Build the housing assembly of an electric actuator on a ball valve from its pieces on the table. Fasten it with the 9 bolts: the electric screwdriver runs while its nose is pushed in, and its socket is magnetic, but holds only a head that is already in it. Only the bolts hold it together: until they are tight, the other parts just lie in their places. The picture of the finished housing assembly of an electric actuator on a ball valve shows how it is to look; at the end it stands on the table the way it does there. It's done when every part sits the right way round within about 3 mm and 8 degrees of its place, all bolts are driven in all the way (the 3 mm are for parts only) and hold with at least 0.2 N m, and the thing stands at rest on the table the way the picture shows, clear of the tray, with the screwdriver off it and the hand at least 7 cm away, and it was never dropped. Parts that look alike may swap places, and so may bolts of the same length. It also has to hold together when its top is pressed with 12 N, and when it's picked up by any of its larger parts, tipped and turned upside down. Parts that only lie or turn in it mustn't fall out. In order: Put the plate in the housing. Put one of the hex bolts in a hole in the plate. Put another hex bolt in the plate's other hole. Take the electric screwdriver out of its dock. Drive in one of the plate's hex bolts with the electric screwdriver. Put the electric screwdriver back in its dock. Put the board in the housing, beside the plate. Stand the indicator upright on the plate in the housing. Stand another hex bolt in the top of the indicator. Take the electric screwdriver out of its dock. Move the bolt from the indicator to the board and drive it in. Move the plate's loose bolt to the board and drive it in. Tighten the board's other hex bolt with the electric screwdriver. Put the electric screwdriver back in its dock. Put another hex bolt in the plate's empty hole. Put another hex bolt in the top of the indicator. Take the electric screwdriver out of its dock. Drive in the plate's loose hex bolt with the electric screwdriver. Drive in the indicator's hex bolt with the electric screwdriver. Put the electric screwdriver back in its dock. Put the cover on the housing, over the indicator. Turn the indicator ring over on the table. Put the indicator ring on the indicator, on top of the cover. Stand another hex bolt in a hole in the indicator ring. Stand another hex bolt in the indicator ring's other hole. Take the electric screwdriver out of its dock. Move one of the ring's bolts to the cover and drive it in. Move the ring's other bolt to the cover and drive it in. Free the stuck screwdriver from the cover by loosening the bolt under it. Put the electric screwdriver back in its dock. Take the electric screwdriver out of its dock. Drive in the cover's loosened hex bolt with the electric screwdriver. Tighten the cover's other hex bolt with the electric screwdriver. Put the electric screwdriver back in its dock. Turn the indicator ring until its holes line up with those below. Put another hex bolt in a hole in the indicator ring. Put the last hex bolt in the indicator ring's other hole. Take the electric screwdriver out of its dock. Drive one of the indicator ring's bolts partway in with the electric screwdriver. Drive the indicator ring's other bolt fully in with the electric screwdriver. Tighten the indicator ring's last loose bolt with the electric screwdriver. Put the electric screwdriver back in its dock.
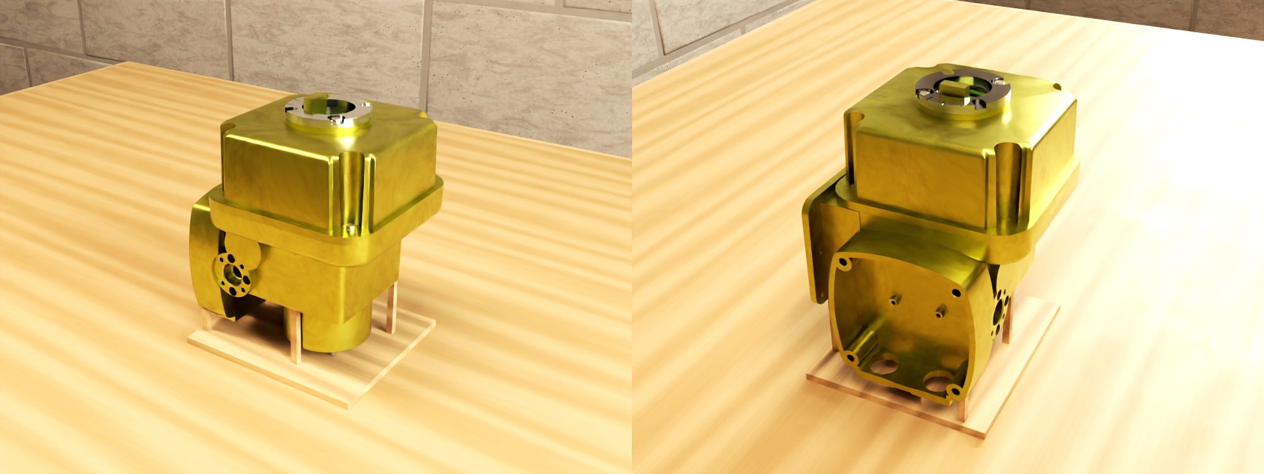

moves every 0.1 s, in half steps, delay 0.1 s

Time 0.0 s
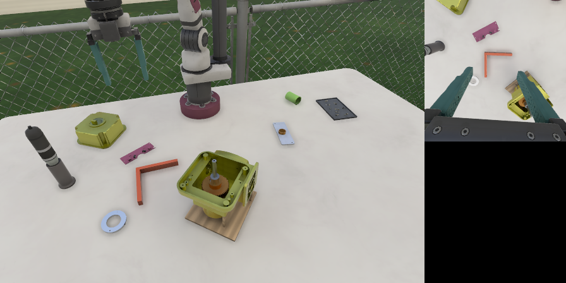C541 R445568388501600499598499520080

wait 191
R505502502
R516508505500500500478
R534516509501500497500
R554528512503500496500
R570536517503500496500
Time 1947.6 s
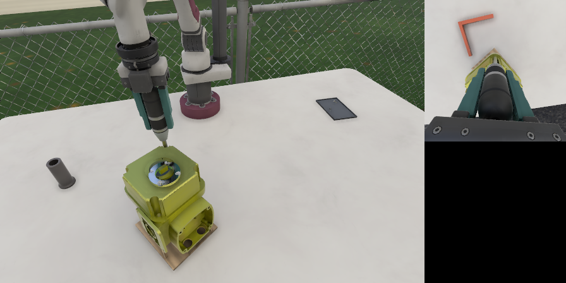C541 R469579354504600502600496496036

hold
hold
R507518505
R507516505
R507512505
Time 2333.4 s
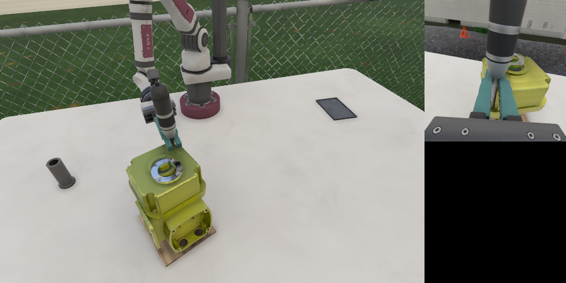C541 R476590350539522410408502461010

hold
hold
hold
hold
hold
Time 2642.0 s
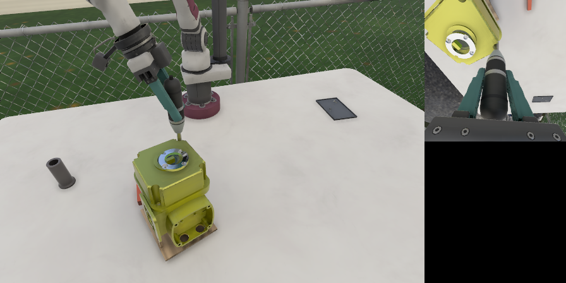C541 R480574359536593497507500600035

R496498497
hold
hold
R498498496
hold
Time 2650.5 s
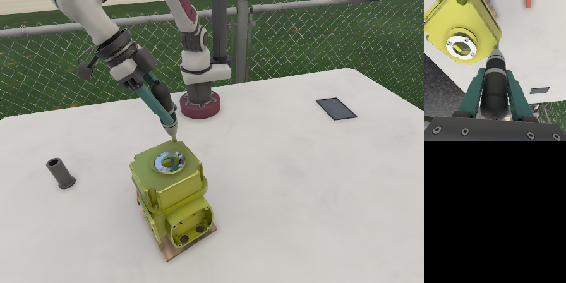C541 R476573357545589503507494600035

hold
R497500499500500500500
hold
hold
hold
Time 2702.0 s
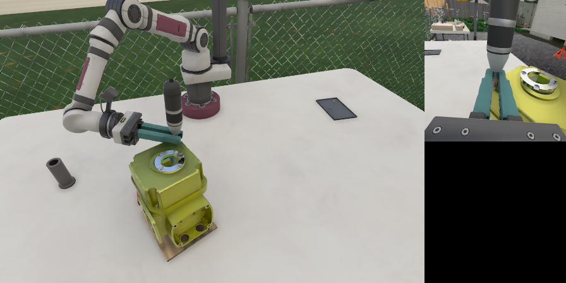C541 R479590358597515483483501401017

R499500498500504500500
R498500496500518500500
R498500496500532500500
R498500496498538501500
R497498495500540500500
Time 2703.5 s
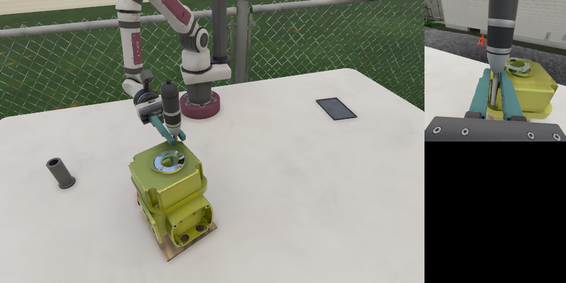C541 R477590355549515414413500450017

R494500497500540500500
R494500497500534500500
R497500499500520500500
hold
R500500500
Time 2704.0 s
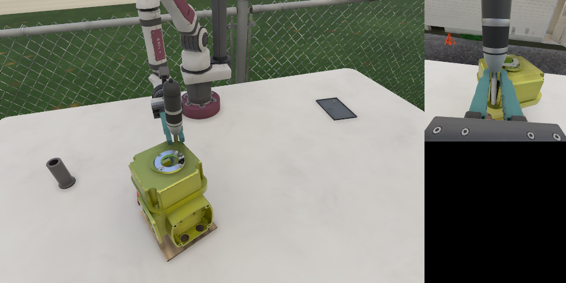C541 R476590355524515404403500475017

R500500500500500500483
hold
hold
hold
hold
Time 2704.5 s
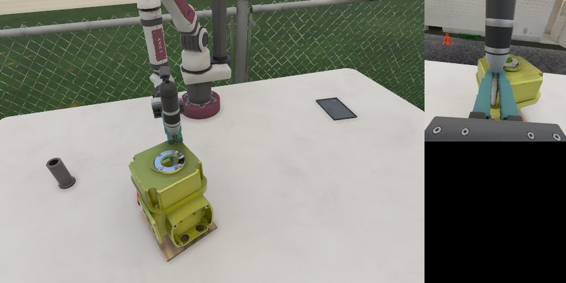C541 R476590355524515404403499476010

hold
R504500498501494497500
R504500500501484497500
R505500502501474497500
R505500502501470497500
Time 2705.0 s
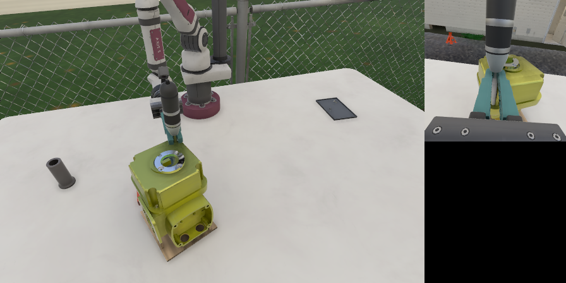C541 R476590355531515406405499469010

R504500503499468498500
R505500504499468498500
R504500503501470497500
R505500502502470499500
R505500502500470500500
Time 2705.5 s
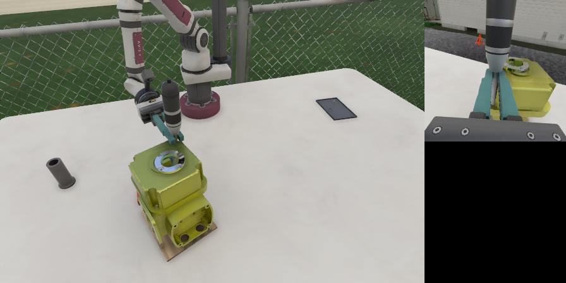C541 R477590355557515419418500442010

R505498502500470500500
R505498504501470497500
R505498504501470497500
R505498504501470497500
R505498504501470497500
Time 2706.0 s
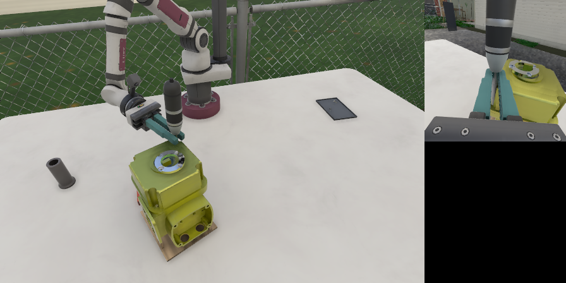C541 R478590356578515439438499421010

R505498504501470497500
R503500505502470499500
R503500505502470499500
R503500505501470497500
R503500505501470497500
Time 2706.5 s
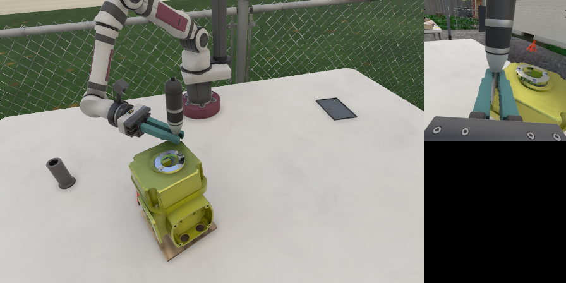C541 R479590358592516464463499407010

R503500505502470499500
R503500505502474499500
hold
R503500501504496498500
hold
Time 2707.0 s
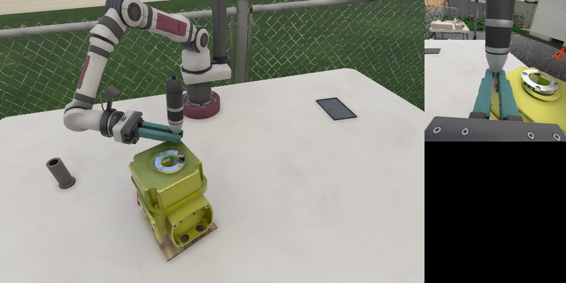C541 R479590359597515483483499402010

hold
R503500501502500499500
hold
hold
hold
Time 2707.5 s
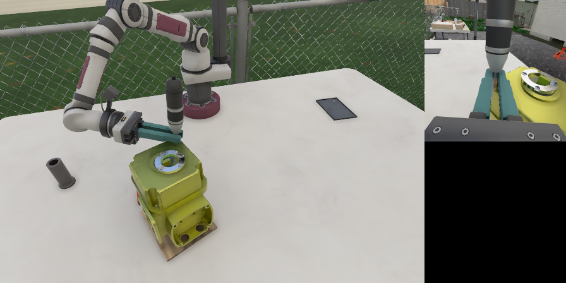C541 R479590358597516483483499401010

hold
R503500501502500499514
R503500501502500499507
hold
hold
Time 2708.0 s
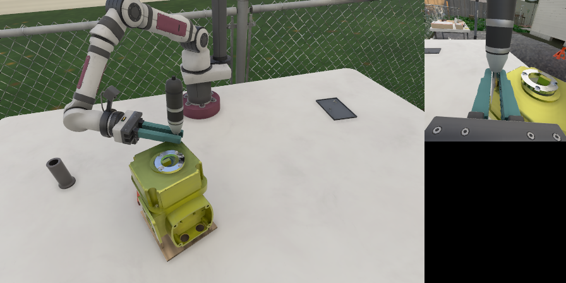C541 R479590359597516483483499401019

hold
hold
R500500500500506500500
R499500498500520500500
R500498496499534498500
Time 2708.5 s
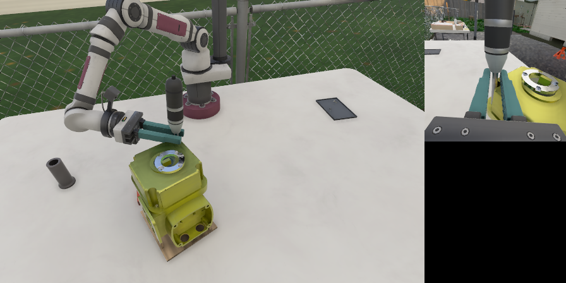C541 R479590359597515480480500402017

R499498494500538500500
R497498495500540500500
R497500495500540500500
R497500495500538500500
R497500495500538500500
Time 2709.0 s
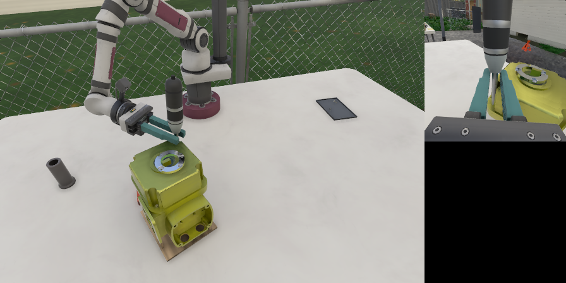C541 R479589357584515447447500415017

R497498495500538500500
R498498496500538500500
R498500496500538500500
R498500496500540500500
R495498496502540499500
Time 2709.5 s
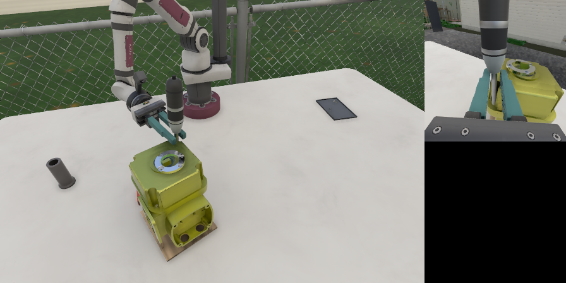C541 R478589356560514421421500439017

R495500496502538499500
R495500496500538500500
R494500497500540500500
R495500498500534500500
R497500499500520500500
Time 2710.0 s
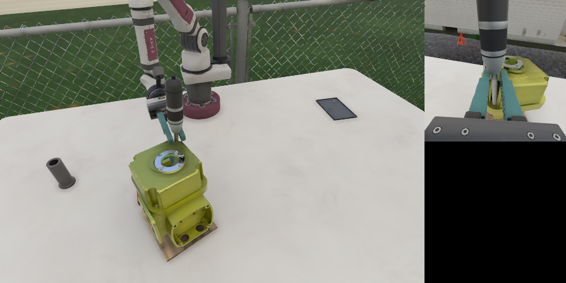C541 R476589355529515406404501471017

hold
hold
R500500500500498500483
hold
hold
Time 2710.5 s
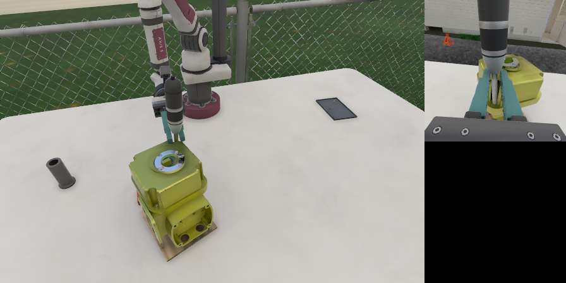C541 R476589355524515404403501476017

hold
R503500501500500500500
hold
hold
hold
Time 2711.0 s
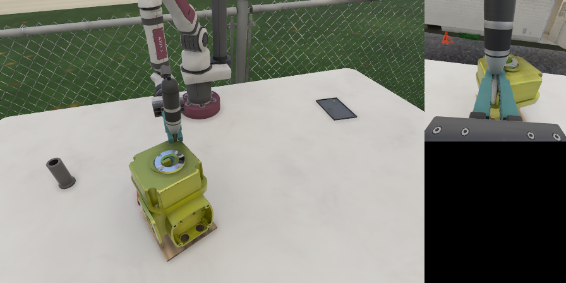C541 R476589355523515404403498476010

R503500501502494495500
R505500502502482495500
R505500502500472496500
R505500502500470496500
R504500503501470497500
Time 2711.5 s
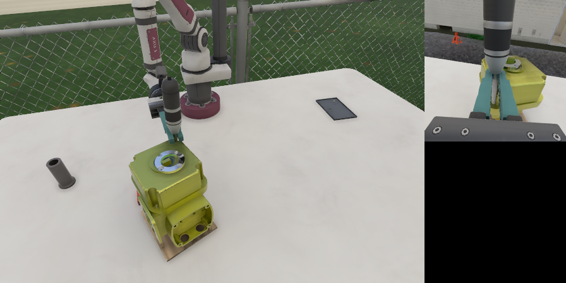C541 R477589355537515408407499463010

R505500504501468497500
R505500504501468497500
R505500504503470496500
R505500504503470496500
R505500504501470497500
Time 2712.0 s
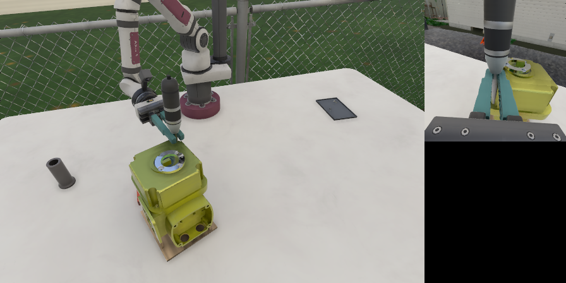C541 R477589356562515423422499438010

R505500504501470497500
R505500504503470496500
R505500504503470496500
R505500504504470498500
R505500504504470498500
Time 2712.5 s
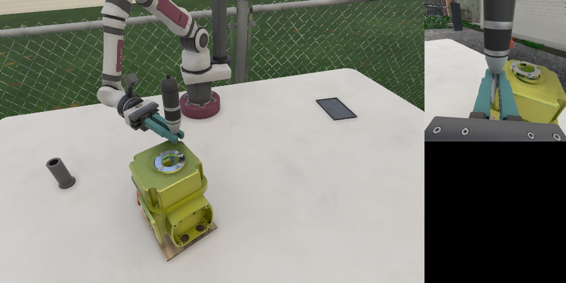C541 R478589357581515443443499418010

R505500504503468496500
R505500504503468496500
R505500504504470498500
R505500504504470498500
R503500505504468498500
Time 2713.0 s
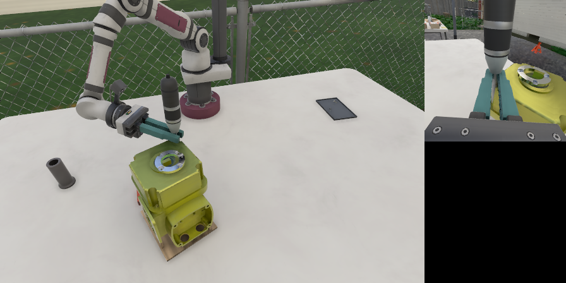C541 R479589358594516469468498405010

R503502505504474498500
R504502503504486498500
hold
hold
hold
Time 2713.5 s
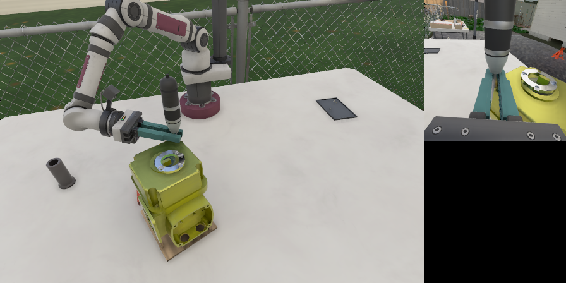C541 R479589359597516483483498402010

hold
hold
hold
hold
hold
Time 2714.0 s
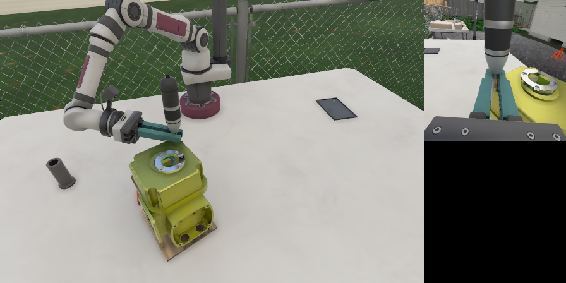C541 R479589359597516483483498401010

R504500503504500498514
R504500503504500498507
hold
hold
R502500499502502499500
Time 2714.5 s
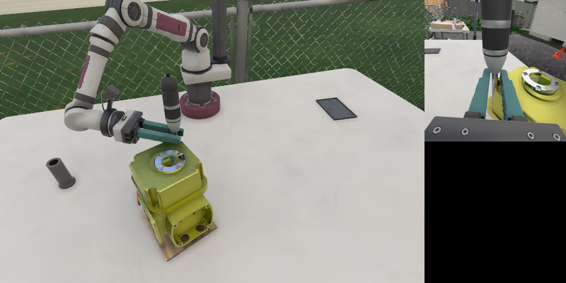C541 R479590359597515483483499402017

R500500496502516499500
R499498494500530500500
R497498495500538500500
R497500495500540500500
R497500495500538500500
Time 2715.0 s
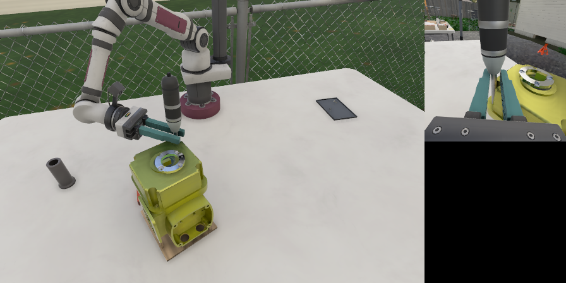C541 R479589358591515462462500408017

R497500495500538500500
R497498495500538500500
R497498495500540500500
R497500495500540500500
R497500495502538499500
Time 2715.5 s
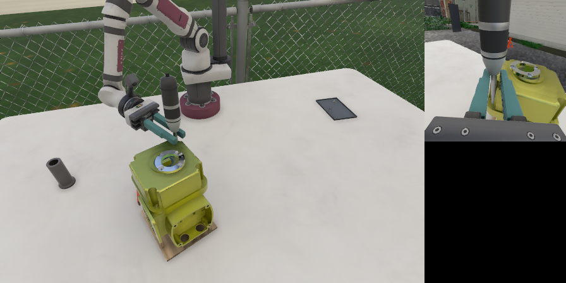C541 R478589357572514432431500428017

R495500496502538499500
R496500497500538500500
R496500497500538500500
R494500497500540500500
R494500497500540500500
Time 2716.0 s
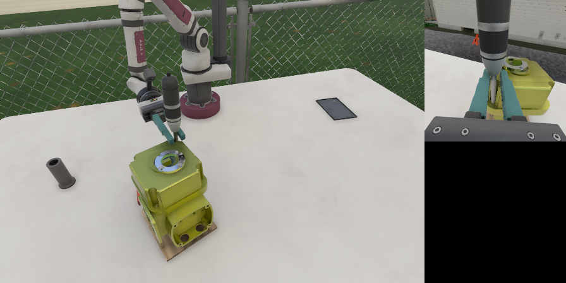C541 R477589356544515411410501456017

R495500498500536500500
R496500500501522502500
R497500499500510500500
R499500498500502500500
R500500500500500500483
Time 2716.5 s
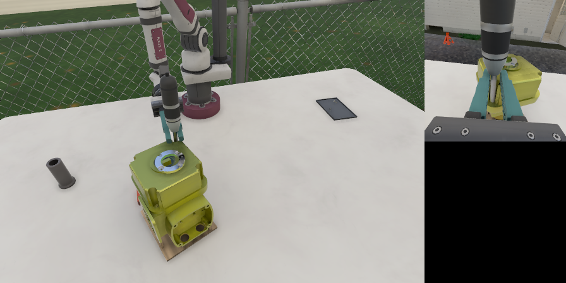C541 R475590356523515404403500476017

hold
hold
hold
R500500500
hold
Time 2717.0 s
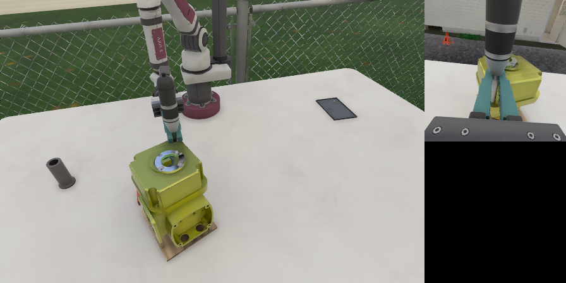C541 R476590355523515404403500476010

R500500500500498500500
R501500502501486497500
R501498502501474497500
R502498504500470500500
R502498504500472500500
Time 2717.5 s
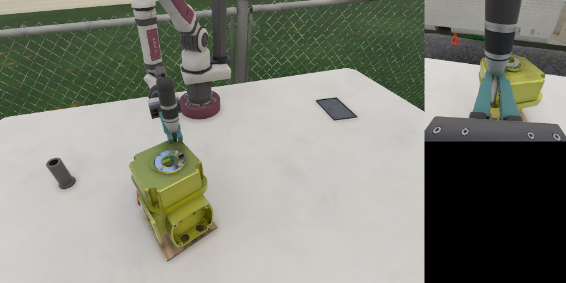C541 R476590355536515408407500464010

R502498504500470500500
R504498503500468500500
R502498504500470500500
R501498502500472500500
R502498504500470500500
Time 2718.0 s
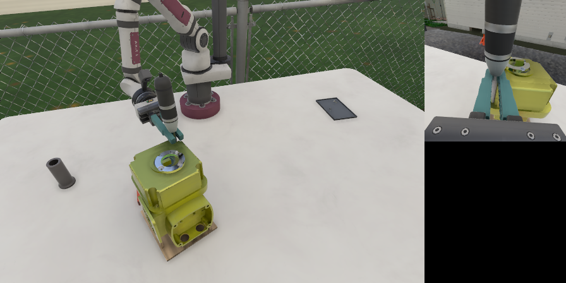C541 R477589356560515422421500439010

R502498504500470500500
R502498504500470500500
R502498504500472500500
R502500504500470500500
R502500504502470499500
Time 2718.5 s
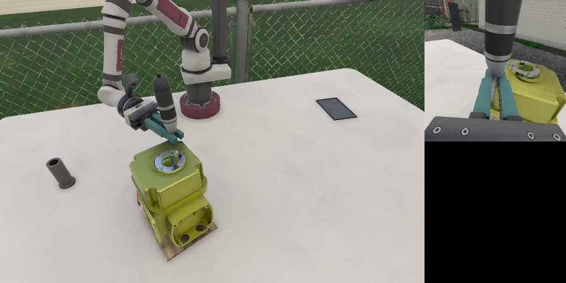C541 R478589357580515442441499419010

R502500504502470499500
R502500504500470500500
R500500504500470500500
R501500506502470499500
R500500504503470501500
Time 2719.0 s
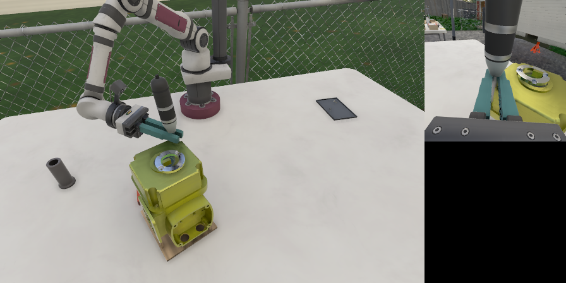C541 R478589358593515467467500406009

R500500504501472502500
R499500503500484500500
hold
hold
hold
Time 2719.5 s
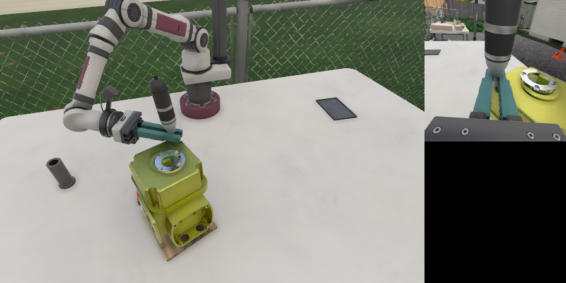C541 R479589359597515483482499402009

hold
hold
hold
hold
hold
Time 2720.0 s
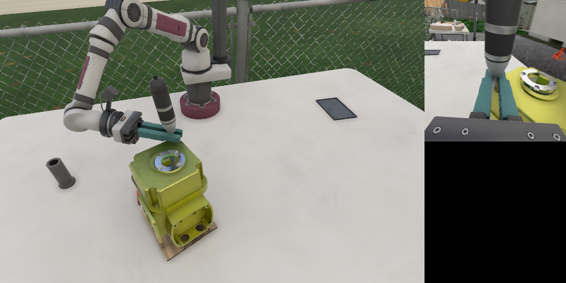C541 R479589359597514482482499402009

hold
R498500501501500502514
R498500501501500502507
hold
R498500501502500499500
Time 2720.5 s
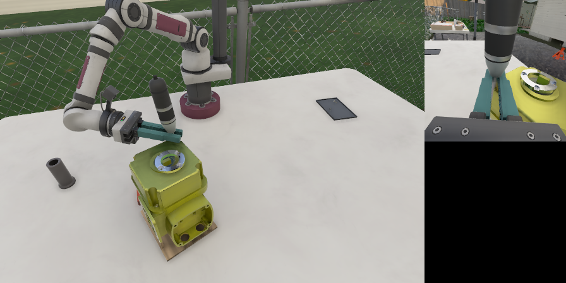C541 R479589359597515483483499402018

R500500500502504499500
R500500496500518500500
R499500494500532500500
R498498492500538500500
R496498493500538500500
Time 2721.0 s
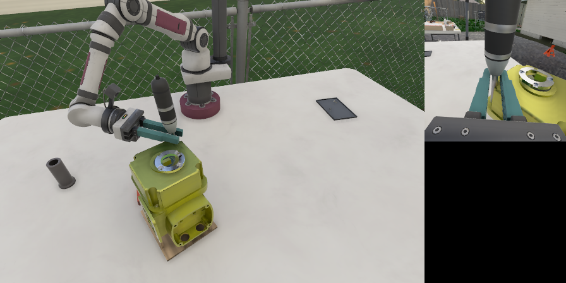C541 R478589358594515468468500405016

R496500493500538500500
R496500493501538502500
R495500496501538502500
R494500497500540500500
R493500495500540500500
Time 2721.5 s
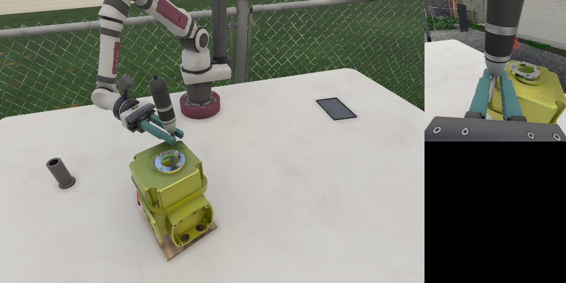C541 R477589356576515437436500423016

R494500494500538500500
R495500496500538500500
R495500498500538500500
R495500498500538500500
R494500497500538500500
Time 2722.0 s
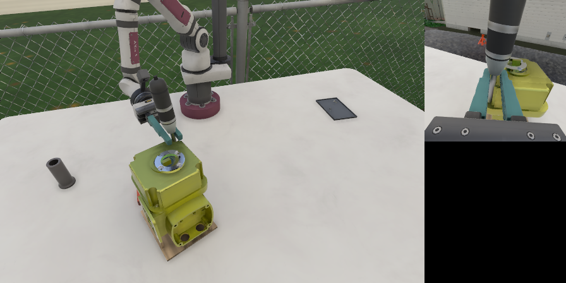C541 R475589355549515414413500450017

R494500497500540500500
R493500499500536500500
R496500500500522500500
hold
hold
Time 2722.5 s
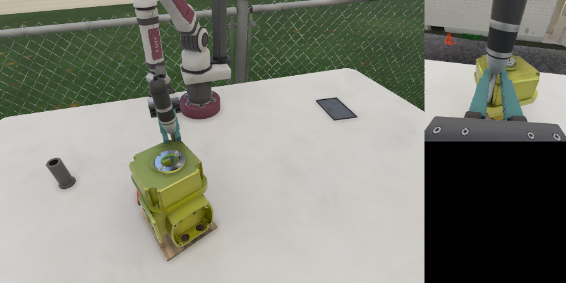C541 R474589355524515404403500476017

R498500501500500500483
hold
hold
hold
hold
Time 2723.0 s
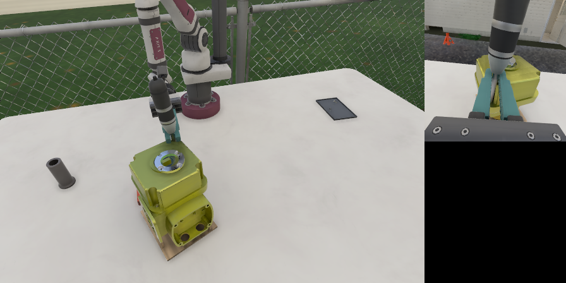C541 R474590356524515404403501476010

hold
R495500496499498503500
R496500497500486504500
R499500498498476505500
R497498499498472505500
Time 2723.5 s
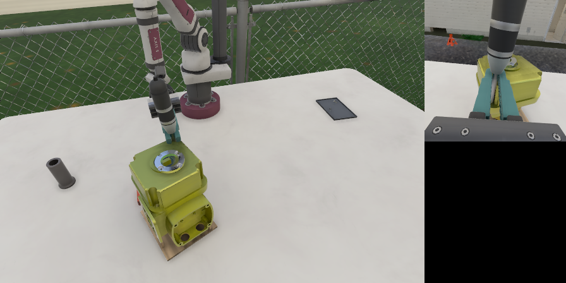C541 R475590355532515406405503468010

R497498499497470504500
R497498499497470504500
R497498499496470505500
R499498498496470505500
R499498498497470504500
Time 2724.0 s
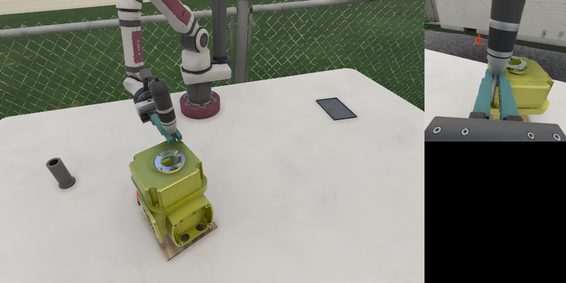C541 R476589356557515419418502443010

R497498499497470504500
R497498499495470503500
R497498499495470503500
R497498499496470505500
R497498499496472505500
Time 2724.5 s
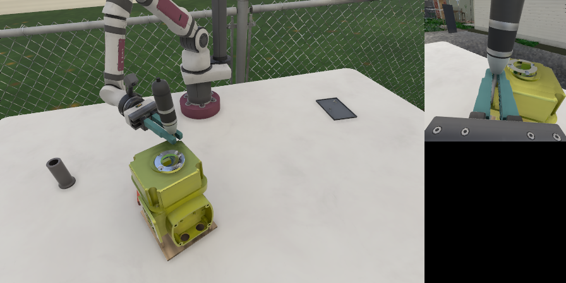C541 R477589357578515439438502421010

R497498499496472502500
R498498501496470502500
R498500501495470503500
R499500498495472503500
R499500498496470502500
